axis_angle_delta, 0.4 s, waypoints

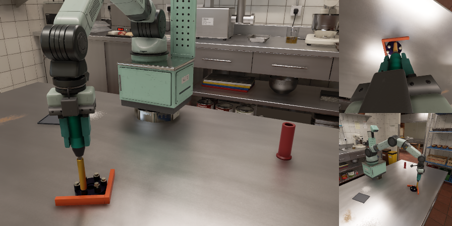R 608 110 169, -1 0 -100, 56 -83 0, 33. Camera 1084 568 480, -84 -40 -36, -42 91 0

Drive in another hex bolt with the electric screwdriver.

position: -0.1 0.0 -0.3; rotation: -0.39 -0.76 -0.52 0.1; gripper: 0.0
